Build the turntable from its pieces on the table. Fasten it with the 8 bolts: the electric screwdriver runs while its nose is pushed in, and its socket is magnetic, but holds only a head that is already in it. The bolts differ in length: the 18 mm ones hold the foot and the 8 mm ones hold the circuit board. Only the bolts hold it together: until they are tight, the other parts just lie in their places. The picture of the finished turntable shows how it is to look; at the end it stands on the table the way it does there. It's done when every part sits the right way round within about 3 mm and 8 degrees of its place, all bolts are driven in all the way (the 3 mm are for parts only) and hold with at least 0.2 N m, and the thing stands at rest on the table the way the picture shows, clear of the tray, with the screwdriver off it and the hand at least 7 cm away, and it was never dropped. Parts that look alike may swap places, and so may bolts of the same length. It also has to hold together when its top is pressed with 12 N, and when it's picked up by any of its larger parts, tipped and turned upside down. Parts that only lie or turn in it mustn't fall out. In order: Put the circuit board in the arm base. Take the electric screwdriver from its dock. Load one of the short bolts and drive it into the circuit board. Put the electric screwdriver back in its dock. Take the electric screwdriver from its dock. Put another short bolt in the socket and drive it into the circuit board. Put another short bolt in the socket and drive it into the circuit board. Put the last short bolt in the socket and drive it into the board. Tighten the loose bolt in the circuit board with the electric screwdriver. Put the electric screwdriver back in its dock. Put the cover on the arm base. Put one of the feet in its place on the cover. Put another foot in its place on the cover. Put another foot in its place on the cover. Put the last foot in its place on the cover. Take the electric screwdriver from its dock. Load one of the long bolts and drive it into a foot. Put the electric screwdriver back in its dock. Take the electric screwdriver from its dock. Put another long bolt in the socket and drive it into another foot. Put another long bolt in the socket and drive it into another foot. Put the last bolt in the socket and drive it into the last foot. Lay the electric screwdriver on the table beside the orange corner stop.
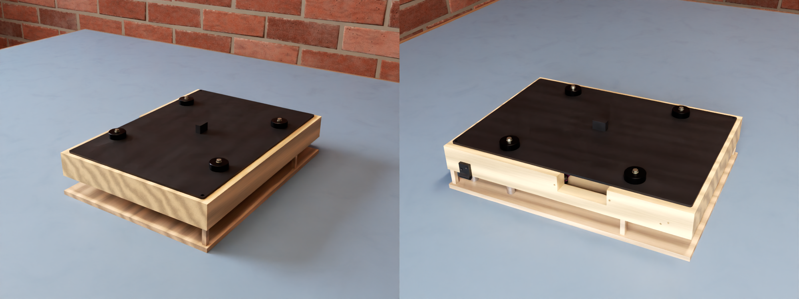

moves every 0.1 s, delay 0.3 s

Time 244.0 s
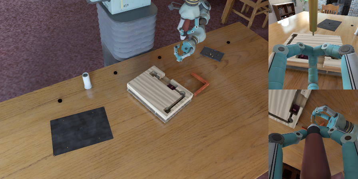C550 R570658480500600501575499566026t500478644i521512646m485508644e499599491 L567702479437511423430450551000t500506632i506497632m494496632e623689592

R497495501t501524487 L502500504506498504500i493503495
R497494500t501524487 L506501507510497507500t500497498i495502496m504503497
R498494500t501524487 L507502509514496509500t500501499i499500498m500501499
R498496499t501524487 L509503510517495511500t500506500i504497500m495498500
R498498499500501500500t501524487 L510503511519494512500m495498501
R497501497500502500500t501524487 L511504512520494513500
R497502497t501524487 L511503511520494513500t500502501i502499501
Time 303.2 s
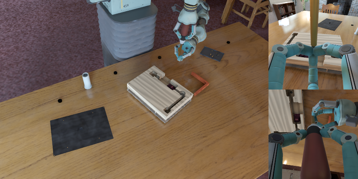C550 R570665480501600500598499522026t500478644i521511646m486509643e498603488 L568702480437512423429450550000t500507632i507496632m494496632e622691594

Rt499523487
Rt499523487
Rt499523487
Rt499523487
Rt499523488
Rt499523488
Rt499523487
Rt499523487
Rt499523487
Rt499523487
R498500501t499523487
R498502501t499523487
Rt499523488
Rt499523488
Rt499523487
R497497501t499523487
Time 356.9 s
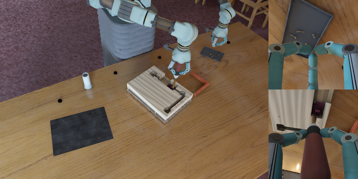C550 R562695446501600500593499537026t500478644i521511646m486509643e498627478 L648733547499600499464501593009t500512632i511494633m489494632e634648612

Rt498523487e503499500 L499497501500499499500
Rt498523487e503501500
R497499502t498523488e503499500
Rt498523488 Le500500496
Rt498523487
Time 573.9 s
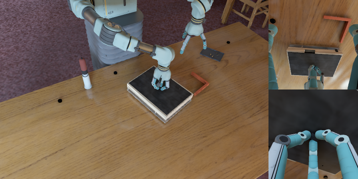C550 R542728448499600499433500574012t500485646i513507647m488507646e476648463 L586690493500600501597500476142t500582646i571459646m429459647e608650557

Ri501500500
Rt500499500
hold
hold
Rt500501500i499500500m499501500
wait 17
R498497501
R498488501
R498477501i501500500
R498468501m499500500
R498466502
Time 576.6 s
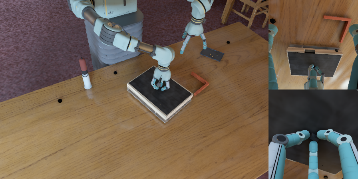C550 R542728448499600499433500574018t500483646i515509646m486509646e476648463 L586690493500600501597500476142t500582646i571459646m429459647e608650557

R498470501t500499500
R498477501
R498486501
hold
hold
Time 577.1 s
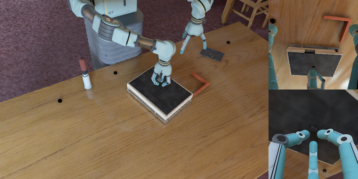C550 R542719448499600499433500574018t500483646i515509646m485509646e475641463 L586690493500600501597500476142t500582646i571459646m429459647e608650557

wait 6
R499498501
hold
hold
hold
hold
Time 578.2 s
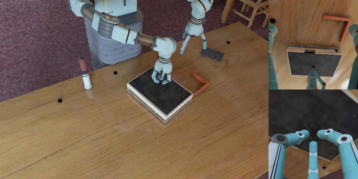C550 R542715448499600499433500574019t500482646i515509646m485509646e474639463 L586690493500600501597500476142t500582646i571459646m429459647e608650557

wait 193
Rt500499501i501500501m499501501
Rt500489504i510505504m490506504
Rt500470506i528516506m472516506
Rt500448502i545526502m455526502
Rt500450498i546527497m454526497
Rt500467495i532519494m467519494
Rt500482495
hold
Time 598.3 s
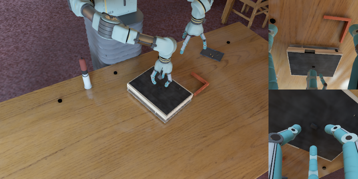C550 R542715448499600499433500574074t500454652i539522653m462522652e475639463 L586690493500600501597500476142t500582646i571459646m429459647e608650557

Rm498501499
Rt500499500
Rt500501500
hold
R497499501t500504500i498499500m502499500 Lt500497500i498501500m502502500
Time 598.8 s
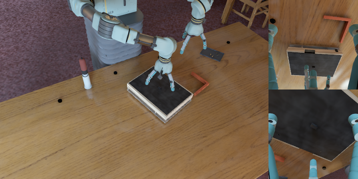C550 R542715448499600499433500574142t500417646i570541647m429541647e475639463 L586690493500600501597500476142t500582646i571459646m429459647e608650557

R490500500t500511500i491495500m510494500 L498500497t500488500i490506500m509506500
R479501499t500512500i490494500m510494500 L497502493t500487500i490506500m510506500
R463503498t500511500i491495500m510494500 L496506487500501500500t500489500i490506500m510505500
R450505498t500507500i491495500m509495500 L495509482500502500500t500493500i491506500m509505500
R439506498t500506500i491495500m510494500 L494513478t500495500i490506500m510505500
R433505498t500505500i491495500m510494500 L494515475500503500500t500496500i490506500m509506500
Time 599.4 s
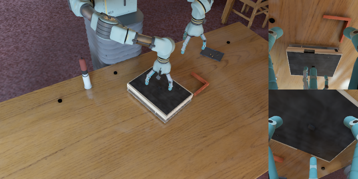C550 R539715448499600499433500574126t500429647i562536647m439535647e472639461 L586691492500600500597500476125t500570647i561464647m438465647e607650557

R430505497t500506500i491495500m509495500 L493517471t500495500i490505500m509506500
R429505497t500507500i491495500m510494500 L493517468499503499500t500493500i490505500m510506500
R429506496t500508500i491495500m510494500 L492518466499503499500t500492500i490506500m510505500
R429506496t500508500i491494500m510494498 L492519466499504499500t500491500i490506497m510505498
R429506495t500508500i490494496m510494493 L491520467500504500500t500491500i490506493m510506494
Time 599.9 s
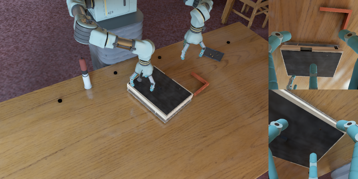C550 R515718446500600499433501574100t500438647i549529647m452528647e450636452 L584697482500600501596501473099t500562647i548472647m451472647e604653549

R427507495t500508500i490494492m510494489 L491519467t500492500i490506489m510506490
R428506494t500508500i490494488m511494488e436499503 L491519467500503500500t500492500i489506489m511507488
R428506495t500511494i490494489m510495492 L491519467499503500500t500489493i490506492m510506491
R430506495t500512491i490495493m508495496 L492520466499504499500t500488490i490505496m510505495
R431506496t500512488i495497497m502499499 L493519465t500488487i492505498m509505498e473504468
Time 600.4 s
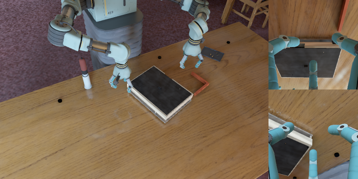C550 R486721444500600499433501574067t500451647i534519642m468518639e423635448 L581705468500600501595500469066t500549647i532482638m468481640e598656537

R431506497t500512491m503498500 L494518466499503499500t500488491i489506499m511506499
R431506497t500509494i497498499 L494516468499503500500t500491495i490506500m510506500
R431505497t500507497m502499499 L494514471499503500500t500493499i496502500m504503500
R431504497t500500502i497498499m503498498 L495514473499503500500t500495500i496502500m504503500
R431504497t500500501i490495495m510494494 L496514476t500495500
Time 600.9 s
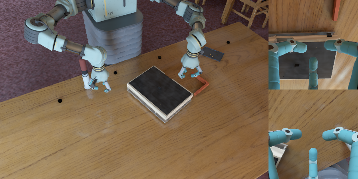C550 R458724442500600499432501574041t500469634i524514633m477513633e396636452 L578713454500600501594500465031t500530633i517490633m482490633e588659525

R430504497t500507497i483490489m517490489e444516534 L497513478500502500500t500493500m502501500
R431506497t500503498i501501501m498501501 L497512482t500494500
R432506496i507504504 L497512486499502500500t500494500
R436507497 L497513491t500495500
R442505498 L498513496t500499499i498501499m502501499
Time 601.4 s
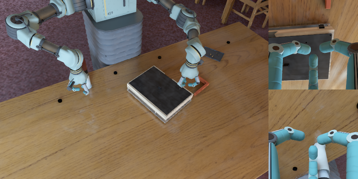C550 R430726440500600499432501574017t500476632i512507626m489506626e372639464 L576719443500600501592500461017t500521633i512493633m487493633e577660515

R451503499 L499510499t500498498i496503497m505503497
R459502499m499501501e480513524 L499510501t500498500i501500500m501500500
R468502500 L499508501i502499501m499499501
R476502500 L499507502
R486500501500500500500 L500504502
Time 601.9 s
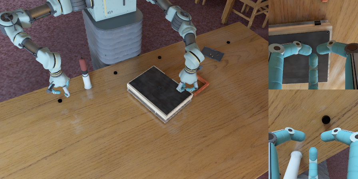C550 R406729438500600499432500574033t500475632i521512632m479512632e354645479 L575725439500600500592500460010t500516632i510494631m490494631e570661511

R493499501 L500501502
hold
hold
hold
hold
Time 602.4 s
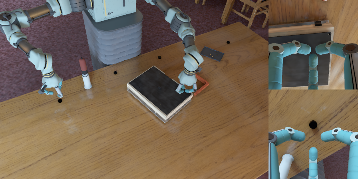C550 R397730438500600499433500574034t500475632i521512632m479512633e349648485 L575727439500600500592500460012t500514633i512493633m488493633e569664510

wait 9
L500499502
L500502502
L500505502
L500507503
L500507502
L500507502
L500508502
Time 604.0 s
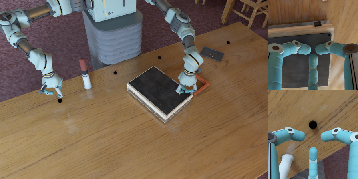C550 R397730438500600499433500574034t500475632i521512632m479512633e349648485 L575729439500600500592500460012t500514633i512493633m488493633e569664510

L500508503
L500508503
L499508503
L500509503
L500508503501500500500i500500501
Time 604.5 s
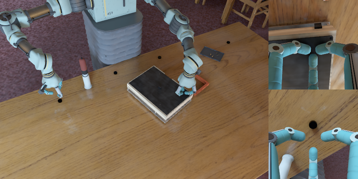C550 R397730438500600499433500574034t500475632i521512632m479512633e349648485 L575732439500600500592500460012t500514632i512493632m488493633e568666510

L500507503t500501501
L500506503
Lt500501502m499499502
Li500500502
Lm498499502
